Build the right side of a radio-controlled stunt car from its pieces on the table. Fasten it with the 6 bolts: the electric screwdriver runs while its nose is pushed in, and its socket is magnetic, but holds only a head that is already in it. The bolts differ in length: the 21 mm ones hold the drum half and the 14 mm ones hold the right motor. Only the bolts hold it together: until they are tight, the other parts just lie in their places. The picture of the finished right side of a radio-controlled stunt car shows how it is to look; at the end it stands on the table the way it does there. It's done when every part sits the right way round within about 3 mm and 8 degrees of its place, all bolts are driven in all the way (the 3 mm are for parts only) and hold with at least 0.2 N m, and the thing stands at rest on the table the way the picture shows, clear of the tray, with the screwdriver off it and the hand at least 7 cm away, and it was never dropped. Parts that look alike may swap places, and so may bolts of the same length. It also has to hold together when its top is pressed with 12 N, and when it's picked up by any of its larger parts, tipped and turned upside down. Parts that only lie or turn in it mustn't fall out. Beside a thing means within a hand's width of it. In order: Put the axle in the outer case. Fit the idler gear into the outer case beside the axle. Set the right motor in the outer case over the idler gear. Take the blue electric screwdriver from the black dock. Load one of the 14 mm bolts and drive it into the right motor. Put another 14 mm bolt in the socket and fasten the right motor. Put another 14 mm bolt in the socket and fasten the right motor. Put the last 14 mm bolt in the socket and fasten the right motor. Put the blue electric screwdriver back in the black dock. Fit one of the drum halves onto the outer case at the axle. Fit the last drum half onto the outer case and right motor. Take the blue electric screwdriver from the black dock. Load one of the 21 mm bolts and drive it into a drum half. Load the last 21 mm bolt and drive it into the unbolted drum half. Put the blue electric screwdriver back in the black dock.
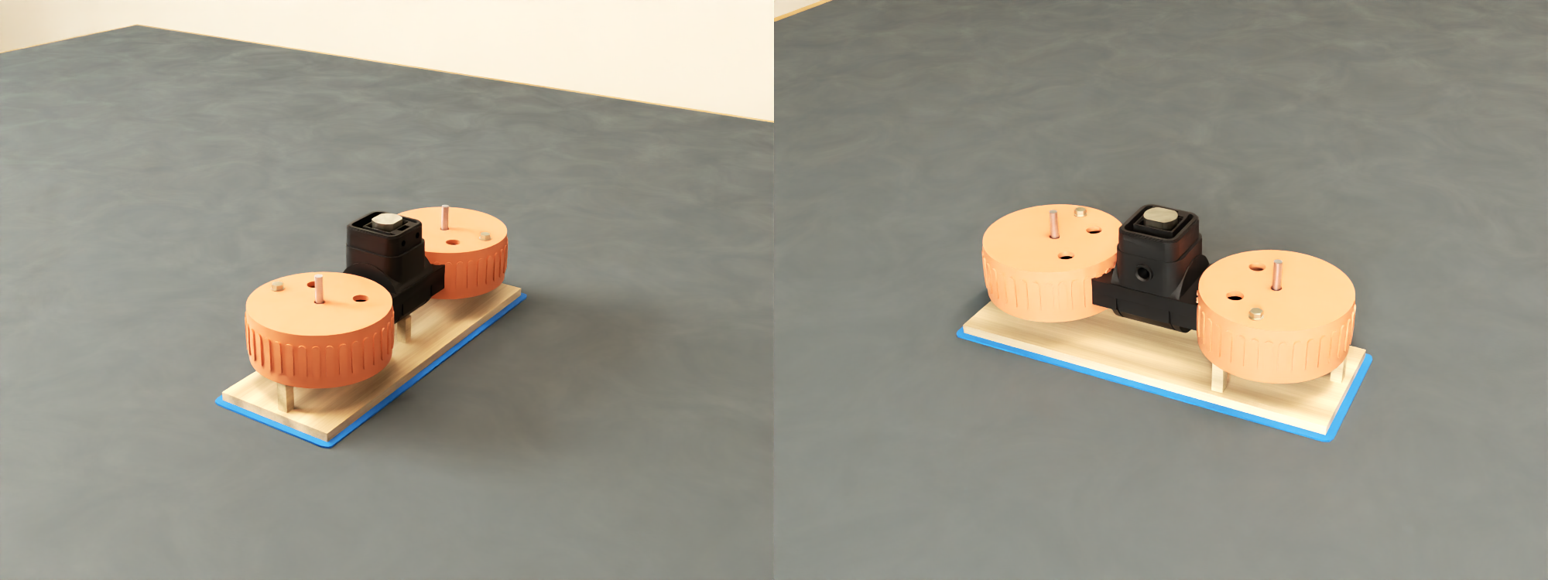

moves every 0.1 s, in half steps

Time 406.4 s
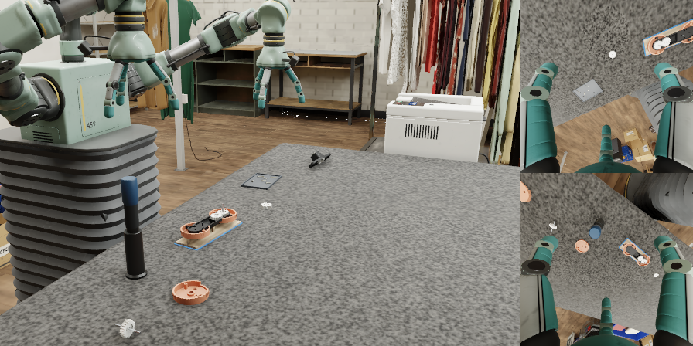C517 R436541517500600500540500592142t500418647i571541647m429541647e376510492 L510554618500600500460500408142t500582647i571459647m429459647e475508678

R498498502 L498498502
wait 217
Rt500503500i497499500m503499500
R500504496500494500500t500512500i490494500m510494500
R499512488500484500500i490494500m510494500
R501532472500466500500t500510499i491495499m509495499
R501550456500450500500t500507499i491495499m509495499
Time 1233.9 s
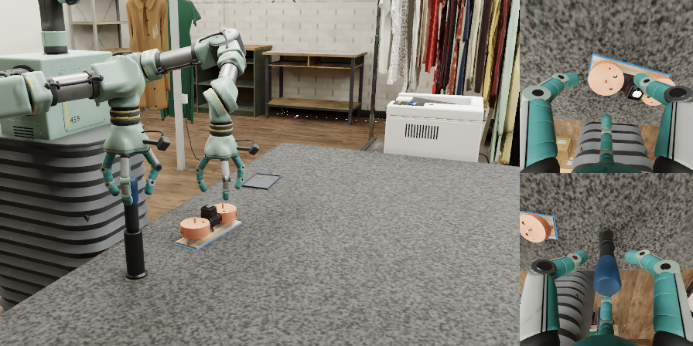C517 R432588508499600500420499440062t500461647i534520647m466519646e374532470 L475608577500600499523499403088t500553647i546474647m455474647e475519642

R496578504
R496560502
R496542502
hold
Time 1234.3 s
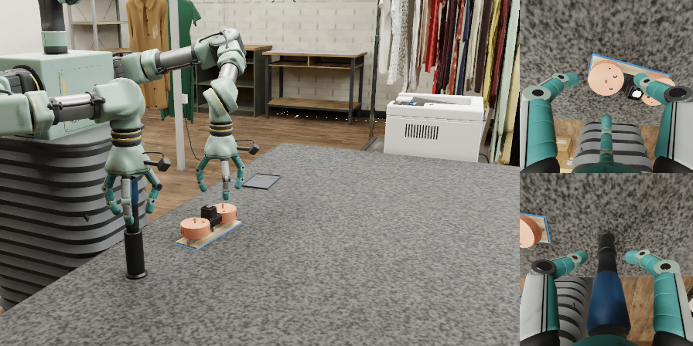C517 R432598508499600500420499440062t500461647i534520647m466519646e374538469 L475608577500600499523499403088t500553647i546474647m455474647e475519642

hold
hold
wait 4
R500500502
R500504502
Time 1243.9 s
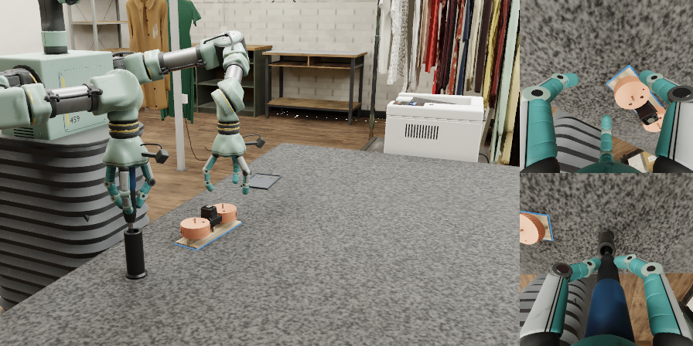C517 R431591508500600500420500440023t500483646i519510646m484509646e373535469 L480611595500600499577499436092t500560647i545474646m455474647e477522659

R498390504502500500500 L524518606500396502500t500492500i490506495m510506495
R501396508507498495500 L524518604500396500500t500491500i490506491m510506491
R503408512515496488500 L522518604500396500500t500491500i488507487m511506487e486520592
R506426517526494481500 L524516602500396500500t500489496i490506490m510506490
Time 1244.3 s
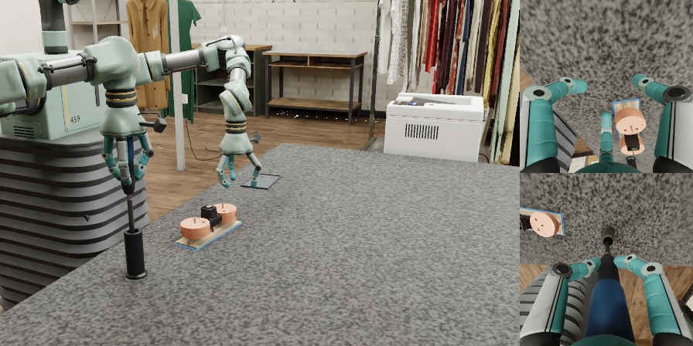C517 R432575509502600503420503440023t500483646i519510646m484509646e372527470 L484614611500600499599500486065t500549647i531482638m468482638e475525675

R509446523535492474500 L524516602500396500500t500488492i491505494m510506494
R511464529546490465500 L525514600500396500500t500488489i497502498m504502498
R514478533554490458500 L525514600500396502500t500488490i496502500m504502500
R514488537557488453500i468481477 L525514600500398502500t500490493m502501500
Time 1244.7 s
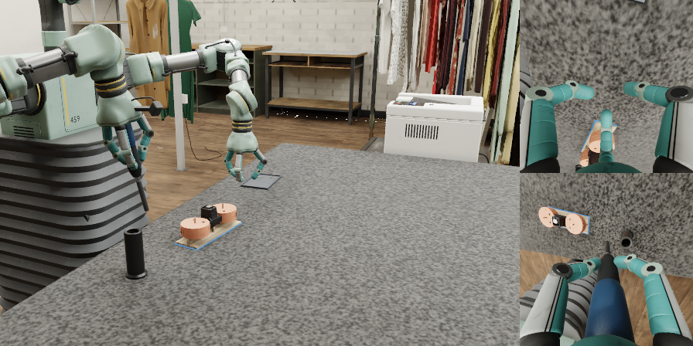C517 R434569514517596524426528439023t500483646i519511646m484510646e364532467 L488616626500600499592500540043t500533636i524486632m476486633e472529689

R516490534557490453500 L525514600502398502500t500492497
R514494531552490458500 L526514602502396500500t500500502i498501499m502501499
R513494527544494463500t501524486 L526516602502396500500t500502502i494504497m507504497e465520568
R508494519533496472500t501524486 L526516602500396500500t500498499i490506494m511506494
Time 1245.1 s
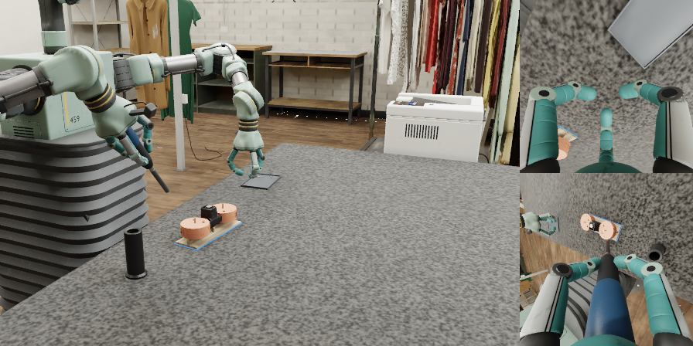C517 R437568519534579551439560448023t500483646i519510646m484510646e354542465 L492619641500600500557500582035t500529635i520488632m479488632e466533702

R506494513522498479500t501524486 L524518602500396500500i501499501m499499501
Rt501524486 L524518602500396500500
Rt501524486 L524518604500396500500
R498496502t501524486 L524516602500398500500
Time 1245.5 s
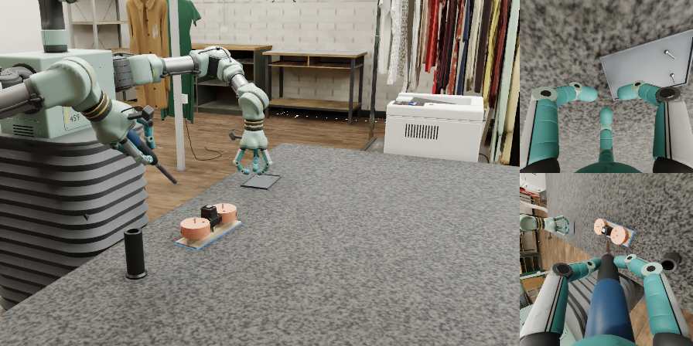C517 R438567521540571558445569454023t500483646i519510646m484510646e350545465 L496622657500600499506501600032t500525633i520488632m480488632e460536712

Rt501524486m531483476 L522516602502398500500
Rt501524486 L520516602502398500500i501500500
Rt501524486 L519516600502398500500t500496500i497502500m504503500
Rt501524486 L521514592500404500500t500492500i494504500m507504500
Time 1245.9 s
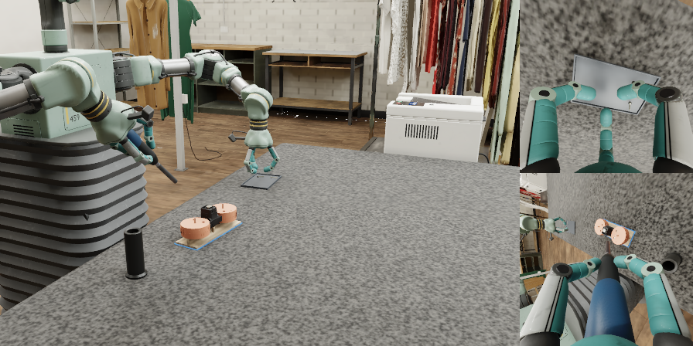C517 R438567521541570558445570454023t500483646i519510646m484510646e350545465 L499625672500600500453500588033t500525633i521488632m479488633e453540719

Rt501524486 L519512580500416500500t500497499i496502498m504503498e480506520
Rt501524486e504506500 L515508561500434500500t500495497i492505495m508505495
Rt501524486 L511506543500454500500t500492495i488507492m511507492e494500505
Rt501524486
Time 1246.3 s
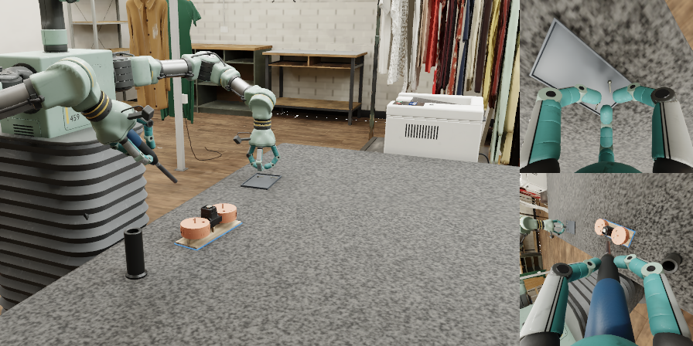C517 R438567521541571558445570454023t500483646i519510646m484510646e350545465 L502627682500600500424500565018t500519631i514492630m486492630e450541723

Rt501524486 L501498512t500494497m507504496
Rt501524486 L498498504t500495499i495503499m505502499
Rt501524486 L498498502502498500500m504502500
Rt501524486 Lt500496500i495502499m505502499
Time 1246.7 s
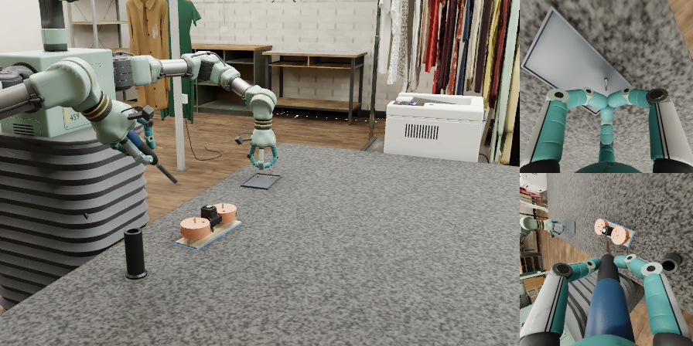C517 R438567521540571558445570454023t500483646i519510646m484510646e350544465 L502627684500600500419500559000t500510628i506497627m493497627e450541723

Rt501524486 Lt500505505i506496506m494496506
Rt501524486
Rt501524486 Lm494496504
Rt501524486i468482477
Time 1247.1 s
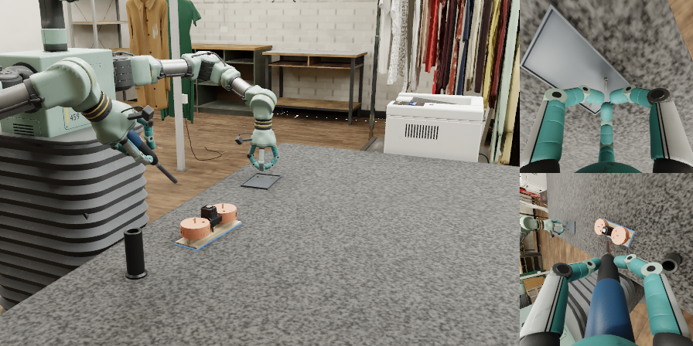C517 R438567521540571558445570454023t500483646i519510646m484510646e350544465 L502627684499600501419499559011t500514632i511494632m489494632e450541723

Rt501524486
Rt501524487
Rt501524487
Rt501524487
Rt501524487
Rt501523486
Rt501523486
Rt501523486
Rt501523487
Rt501523487
Rt501523487
Rt501523487
Rt501523487
Rt501523487
Rt501523487
Rt501523487
Rt501523487
Rt501523487
Rt501523487
Rt501523487
Rt501523487
Rt501523487
Rt501523487
Rt501523487
Rt501523487
Rt501523487 L498500500
Rt501523487i467482477 L498502498498500498500
Rt501523487 L498506498498502498500
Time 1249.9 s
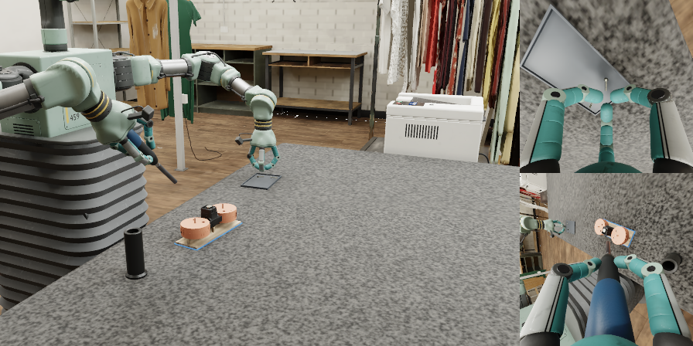C517 R438567521540571558445570454022t500483646i519511646m484510646e350544465 L503627684500600501419499559013t500515633i512493632m487493632e450541723

Rt501523487m531482475 L498508498
Rt501523487 L498510498
Rt501523487 L498512500
Rt501523487 L498512500
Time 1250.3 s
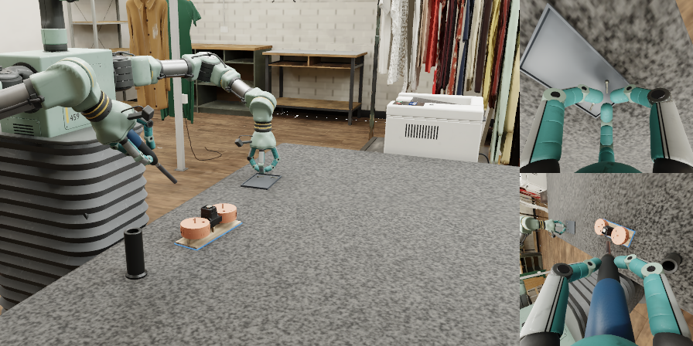C517 R438567521540571558445570454022t500483646i519511647m484510646e350544465 L503629684500600500420500559013t500515633i512493632m487493632e450542723

Rt501523487 L496510500
Rt501523487 L496510500
Rt501523487 L498510500
Rt501523487 L500510500
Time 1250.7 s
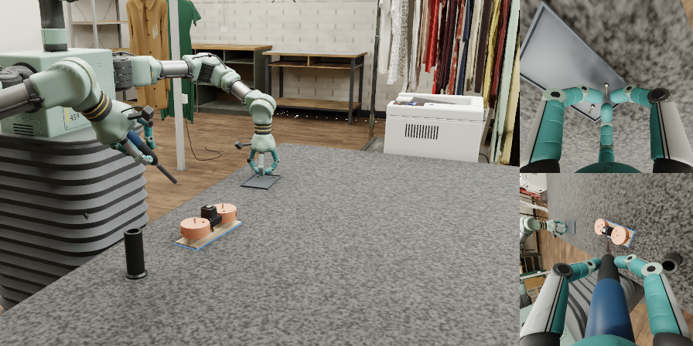C517 R438567521540571558445570454022t500483646i519511647m484510646e350544465 L502631684500600500420500559013t500515633i512493632m487493632e450542722

Rt501523487 L500510500
Rt501523487 L500508500
Rt501523487 L498506500
Rt501523487 L498504500
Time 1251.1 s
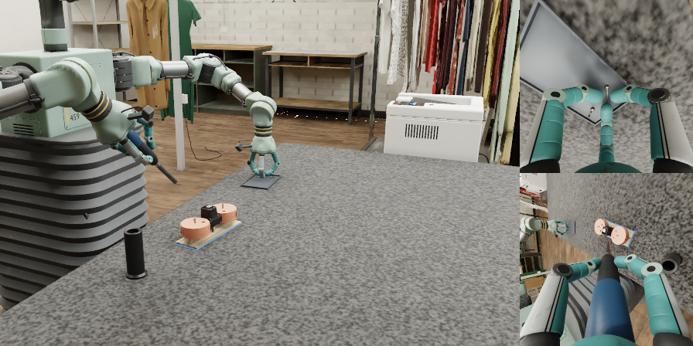C517 R438567521540571558445570454022t500483646i519511647m484510646e350544465 L503633684500600500420500559013t500515633i512493632m487493632e451543722

Rt501523487 L498502500
Rt501523487 L498502500
Rt501523487 L498502500
Rt501523487 L498502500
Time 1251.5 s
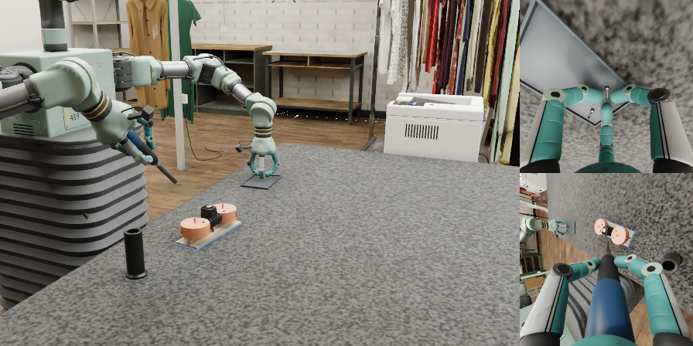C517 R438567521541571558445570454022t500483646i519511647m484510646e350544465 L503634684500600500420500559013t500515632i512493632m487493632e451543721

Rt501523487 L498502500
Rt501523487 L498504500
Rt501523487 L498498500
Rt501523487
Rt501523487i467481476 Lm500499501
Rt501523487m531483475 Lt500500501i501499501
Rt501523487
Rt501523487
Rt501523487
Rt501523487 Lt500495500i496502500m504502500
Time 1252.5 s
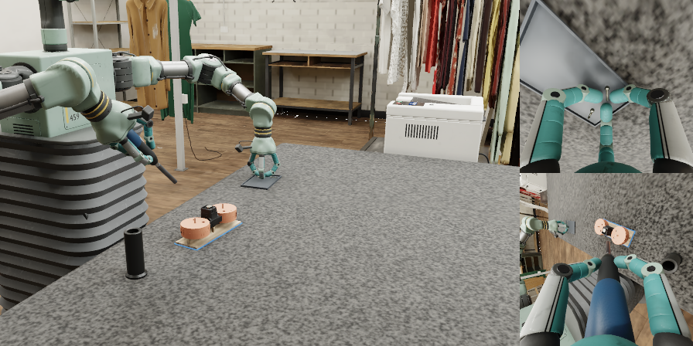C517 R438567521540571558445570454022t500483646i519511647m484510646e350544465 L503634684500600500420500559013t500514633i512493633m488493633e451543721

Rt501523487 L498498500
Rt501523487 Lt500495500i496503500m504503500
Rt501523487 Lt500495500i496503500m504503500
Rt501523487 Lt500495500i496503500m504503500
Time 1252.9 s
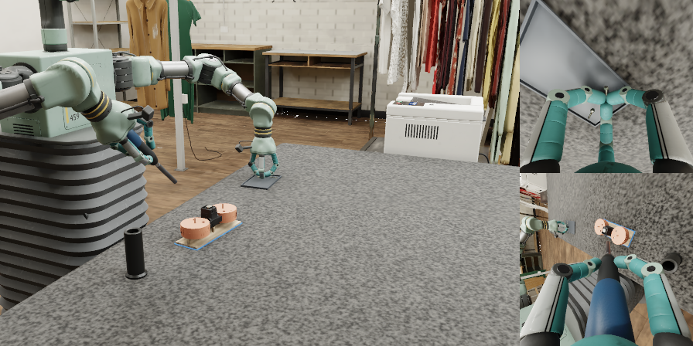C517 R438567521540571558445570454022t500483646i519511647m484510646e350544465 L503634684500600500420500559003t500509633i509495633m491495633e451543721

Rt501523487 Li496502500m504502500
Rt501523487 Lt500499498i498501498m502501498
Rt501523487 Lt500497497i496503496m504503496
Rt501523487 Li496503495
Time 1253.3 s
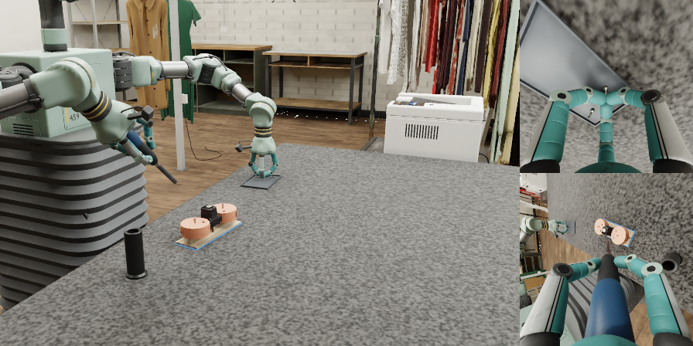C517 R438567521541571558445570454022t500483646i519511647m484510646e350544465 L503634684500600500420500559000t500507633i507496633m493496633e451543721

Rt501523487 Lt500496497i495503496m505503496
Rt501523487
Rt501523487
Rt501523487 Lt500496498
Rt501523487 Le496520502
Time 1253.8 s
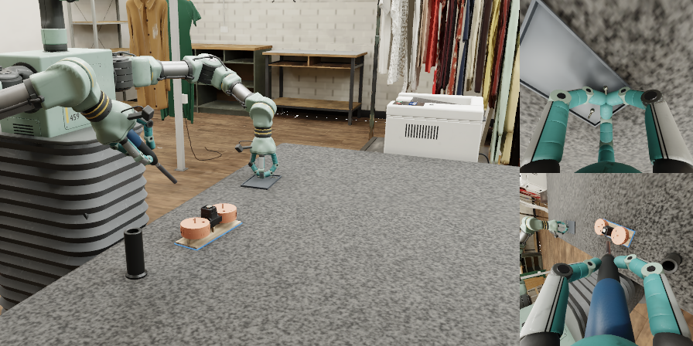C517 R438567521541571558445570454022t500483646i519511647m484510646e350544465 L503634684500600500420500559000t500507633i507496633m493496633e451543721

Rt501523487e504500500
Rt501523487
Rt502523487 Li495504497
Rt502523487
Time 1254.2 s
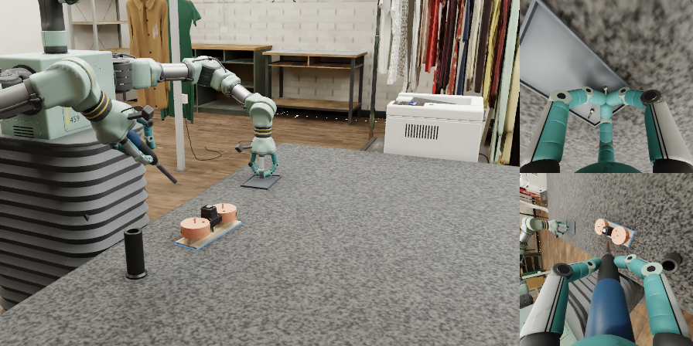C517 R438567521540571558445570454022t500483646i519511647m484510646e350544465 L503634684500600500420500559000t500507633i507495633m493496633e450545722

Rt502523487
Rt502523487
Rt502523487
Rt502523487
Rt502522487
Rt502522487
Rt502522487
Rt502523487
Rt502523487
Rt502522487
Rt502522487
Rt502522487
R502496496t502522487 L498498500
R507494487t502522487 L498494500
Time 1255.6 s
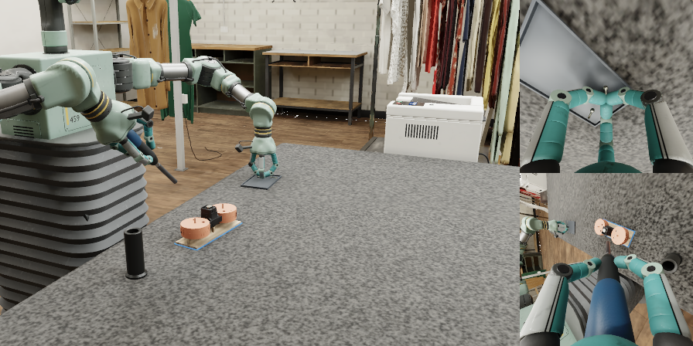C517 R438567521541571558445570454022t500483646i519511647m484510646e350544465 L503634684500600500420500559000t500507633i507496633m493496632e450545722

R517492470t502522487 L498486500
R525490451t502522487 L498476500
R535488434500500498500t502522487 L497462492500508500500
R542490423t502522487 L494452483498516500500
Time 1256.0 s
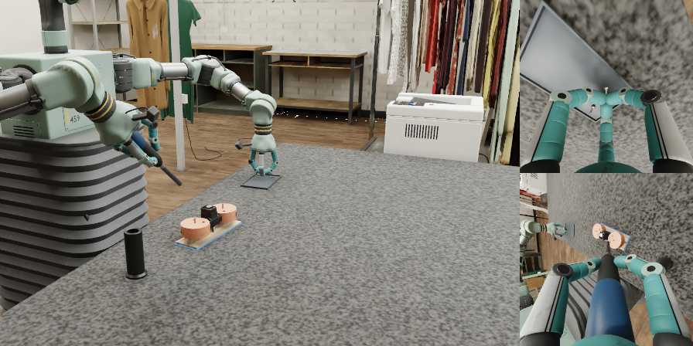C517 R443566514541570558445570454022t500483646i519511647m484510646e352544465 L503631684500600500421500561000t500507633i507496633m493496632e450545723

R544496429t502522487 L492452467496536502500
R542504445t502522487 L488458451494554503500
R535514470t502522487i466482475 L485466435492574503500i496504496
R529520493t502522487 L483472423490588503500
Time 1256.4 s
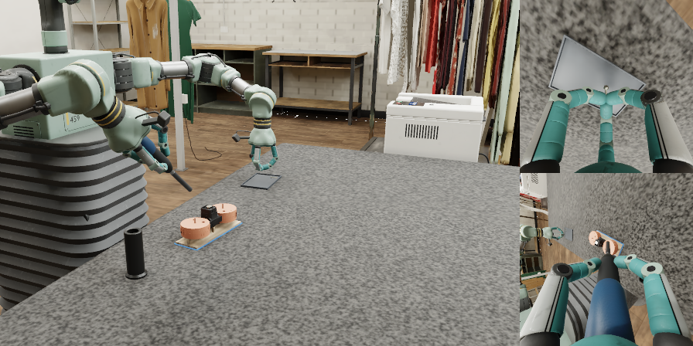C517 R449567505541570558446570454022t500483646i519511647m484510646e357544465 L501624676498600497441502581000t500507633i507496633m493496632e451543722

R519518504t502522487 L480476416488596501500
R511512509t502522488 L478478412488600501500e536488462
R505506507t502522488 L477480408486602500500
Rt502522488 L477480406484602498500
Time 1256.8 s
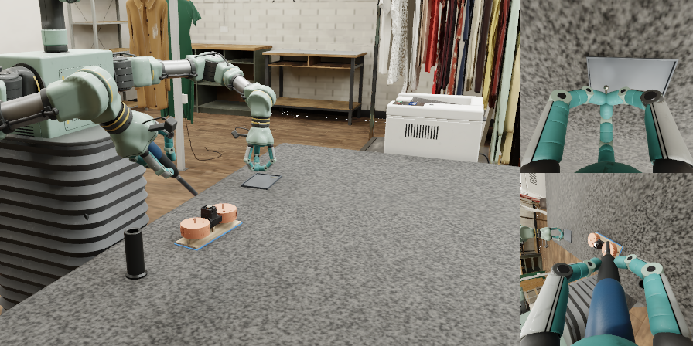C517 R452570507541570558446570454022t500483646i519511647m484510646e359545466 L498621662495600492490507599000t500507633i507496633m493496632e455541718

Rt502522487 L477484404484602498500
Rt502522487 L477484404483602496500
Rt502522487 L477484404481602494500e539492449
Rt502522487e504504502 L477484406481602494500
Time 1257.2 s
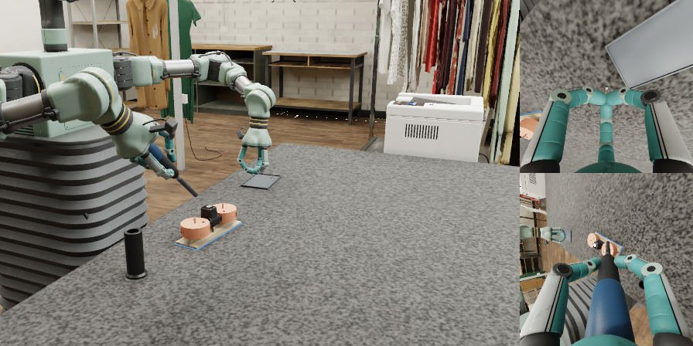C517 R452570507541570558446570454022t500483646i519511646m484510646e359545466 L495619647491599487542516589000t500507633i507496633m493496632e460540711

Rt502522488 L477484406479600492500
Rt502522488 L479484408479600490500
Rt502522487 L479484406477600489500
Rt502522487 L481484406476600487500
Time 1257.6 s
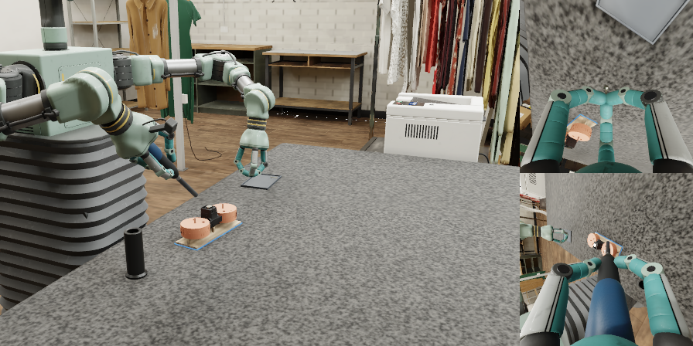C517 R452570507541570558446570454022t500483646i519511646m484510646e359546466 L492617633487597482582521553000t500507633i507496633m493496632e466539703

Rt502522487 L479482408476600487500
Rt502522488 L480480410476600485500
Rt502522488 L480482410474598485500
Rt502522488 L480484410474598483500e527496437
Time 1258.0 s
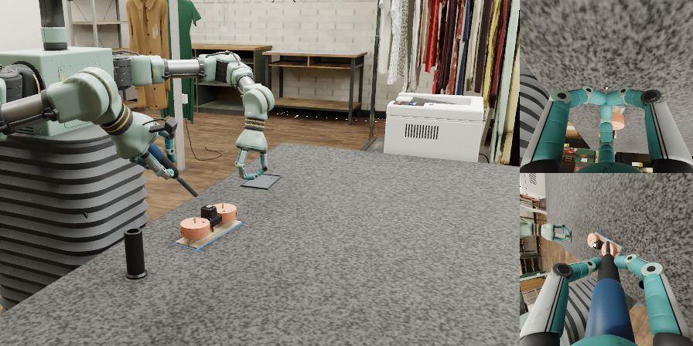C517 R452570507541570558446570454022t500483646i519511647m484510646e359546466 L489615618484596477598517501000t500507633i507496633m493496632e470539695

Rt502522488e504500500 L480484410472598481500
Rt502522488 L479484408471598479500e525498433
Rt502522487e506508499 L477486408469598479500
Rt502522487 L477482408469596477500e522502431
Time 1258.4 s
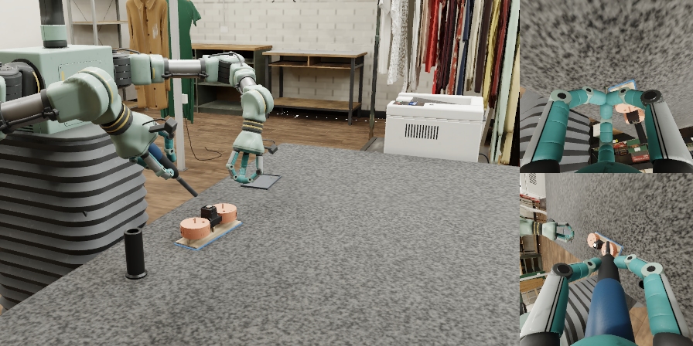C517 R452570506541570558446570454022t500483646i519511646m484510646e359545466 L487613604480594472587503450000t500507633i507496633m493496632e474539686

Rt502522487 L475484408469596477500
Rt502522488 L475484408467594476500
Rt502522488 L477482408467594474500
Rt502522488 L478482410465594474500
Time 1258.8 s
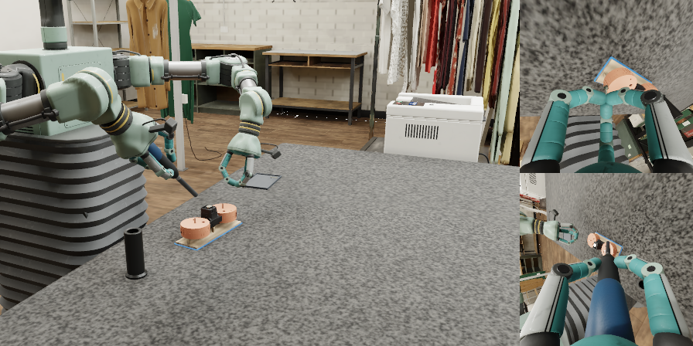C517 R452570506541570558446570454022t500483646i519511647m484510646e359545466 L483611589477592468551483416000t500507633i507496633m493496632e477540676

Rt502522488 L477480408465594472500i496505496
Rt502522488 L475480406464592470500
Rt502522488 L475482406462592468500t500496497
Rt502522488 L475482408462590468500
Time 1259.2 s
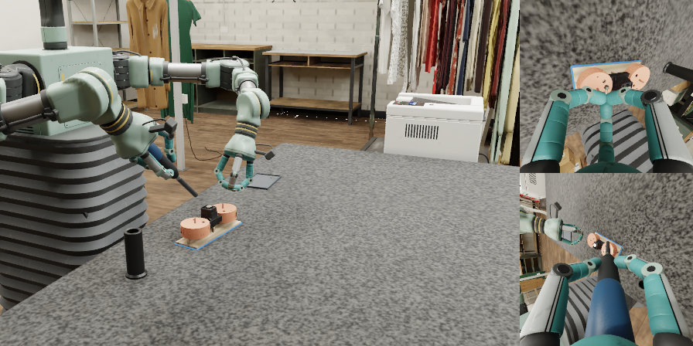C517 R452570506541570558446570454022t500483646i519511646m484510646e359545466 L480608574473589463502462408000t500507633i507496633m494496632e478541665

Rt502522488 L476484412462590466500
Rt502522488 L476482412460590466500
Rt502522488 L476482412460590464500
Rt502522488 L478480410460588464500
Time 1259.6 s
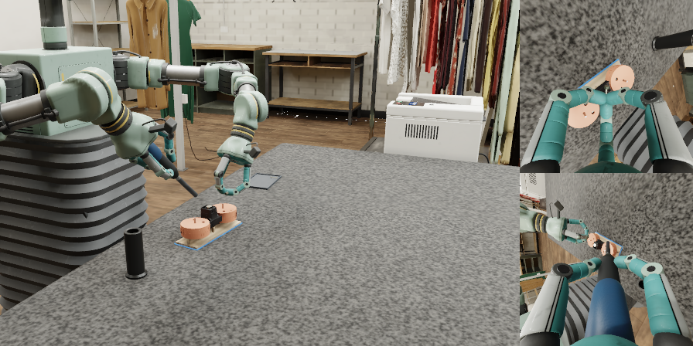C517 R452570506541570558446570454022t500483646i519511646m484510646e359545466 L477606560470586458453449428000t500507633i507496633m494496632e479543655

Rt502522488 L478482410458586463500
Rt502522488 L478484410457586461500
Rt502522488 L478484410455586459500
Rt502522488 L478484410455584459500
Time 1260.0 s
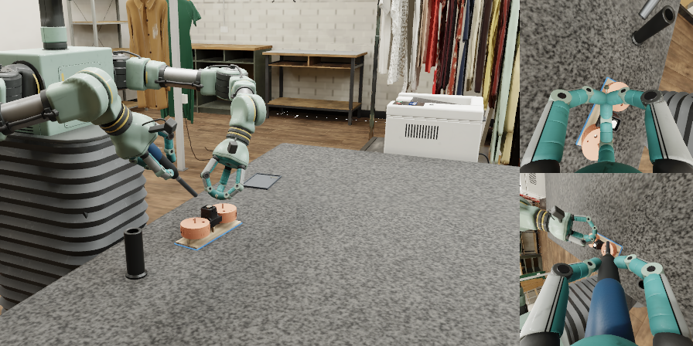C517 R452570506541570558446570454022t500483646i519511646m484510646e359545466 L473604546467583454419451470000t500507633i507496633m494496632e478546643

Rt502522488 L478484416457578461500
Rt502522488 L480486426462570464500
Rt502522488 L486490443469554471500
Rt502522488 L491492459477538478500
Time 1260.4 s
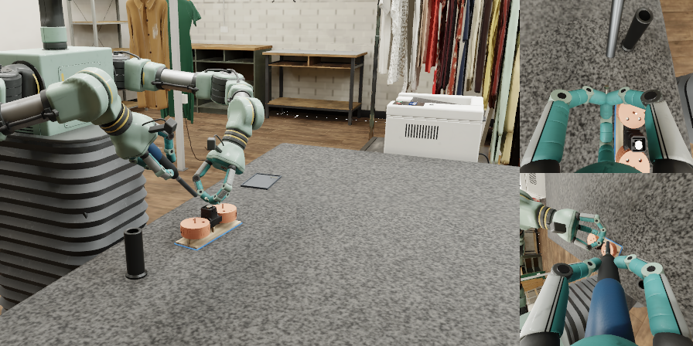C517 R452570506541570558446570454022t500483646i519511646m484510646e359545466 L471602534464579451407465510000t500507633i507496633m494496632e476548633

Rt502522488 L495494476486522487500
Rt502522488
Rt502522488
Rt502522488
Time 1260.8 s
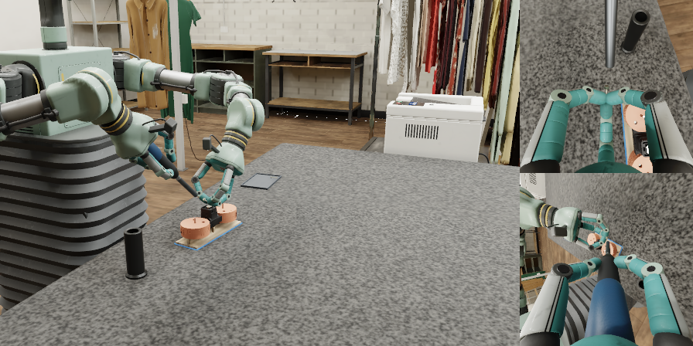C517 R452570506541570558446570454022t500483646i519511646m484510646e359545466 L471601531464579450407469518000t500507633i507496633m494496632e475549630

Rt502522488
Rt502522488
Rt502522488
Rt502522488
Rt502522488
Rt502522488
Rt502522488
Rt502522488
Rt502522488
Rt502522488
Rt502522488
Rt502522488
Rt502522488
Rt502522488 Li495504496
Rt502522488
Rt502522488
Rt502522488
Rt502522488
Rt502522488
Rt502522488
Rt502522488
Rt502522488
Rt502522488
Rt502522488
Rt502522488
Rt502522488
Rt502522488
Rt502522488
Rt502522488
Rt502522488
Rt502522488
Rt502522488
Rt502522488
R498494502500500498500t502522488
R500496504497496494500t502522488
R500498504493488489500t502522488
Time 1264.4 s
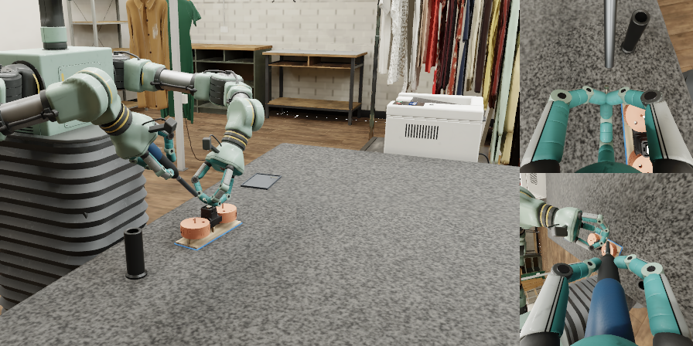C517 R452570506542570558447571453022t500483646i519511646m484510646e359545466 L471601531464579450407469518000t500507633i507496633m494496632e475549630

R503500508486474479500t502521488
R505502509479462470500t502521488
R507502511474454463500t502522488
R509504511469448459500t502522488
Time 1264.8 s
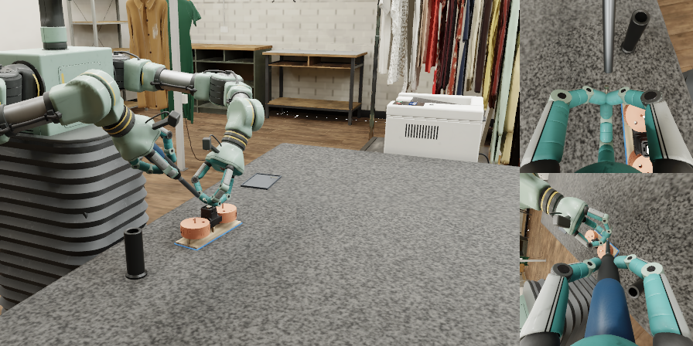C517 R453571507541570559464572440022t500483646i519511646m484510646e360546466 L471601531464579450407469518000t500507633i507496633m494496632e475549630

R510504513469446455500t502521488
R510504513469446457500t502521488
R508504513473454461500t502521488i466481475
R507504511479462470500t502522488
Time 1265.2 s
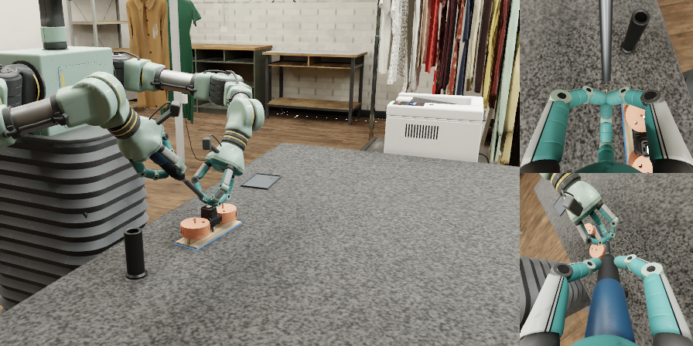C517 R454572509540570559499565424022t500483646i519511646m484510646e362547467 L471601531464579450407469518000t500507633i507496633m494496632e475549630

R505504511486476479500t502522488 L498496504
R505504509t502521488
R503502508t502521488
R501500506502502502500t502521489
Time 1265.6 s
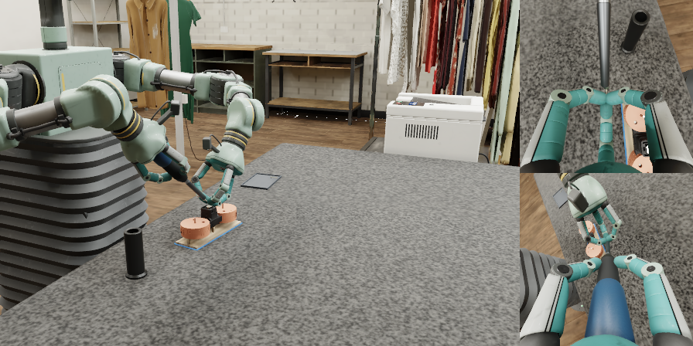C517 R455574510540570559513560421022t500483646i519511646m484510646e363548467 L471601532464579450407469518000t500507633i507496633m494496632e475549630

R499498506512522519500t502522489
R496498504524542536500t502522489
R496496504531558547500t502522488
R499494506536566552500t502522488
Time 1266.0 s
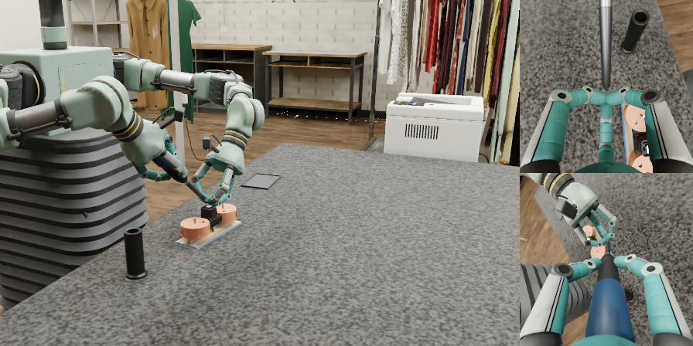C517 R455574510540570559492567426022t500483647i519511647m484510646e363548467 L471601532464579450407469518000t500507633i507496633m494496632e475548630

R501494506537568556500t502522488
R503492506539568556500t502522488
R502494504539568556500t502522488
R502494502539572556500t502522488
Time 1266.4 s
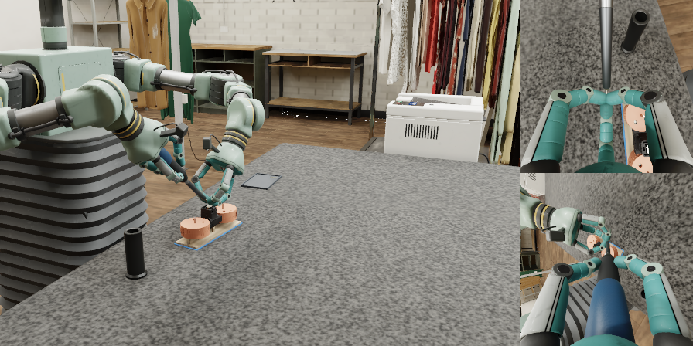C517 R456574510541570558444570456022t500483647i519511647m484510646e363548467 L471601532464579450407469518000t500507633i507496633m494496632e475548630

R502496500539572556500t502522488
R498498500539572556500t502522488 L496496502
R496498500539572556500t502522488
R496498502534562549500t502522488
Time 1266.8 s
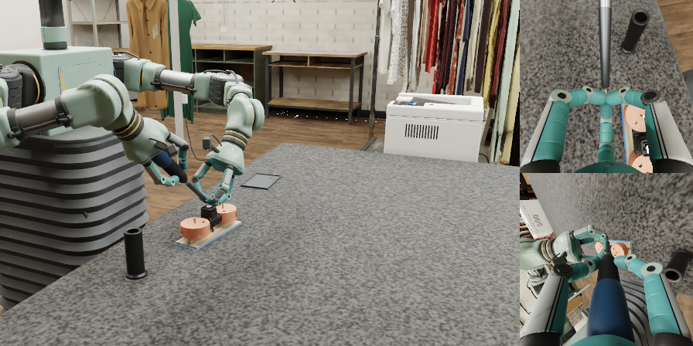C517 R456574510542571557415553496022t500483647i519511647m484510646e363548467 L471601532464579450407469518000t500507633i507496633m494496632e475548630

R496496504514526521500t502522488
R499494506491484489500t502522488m530483476
R499494506474452463500t502522488
R499494506464438450500t502522488i466482476
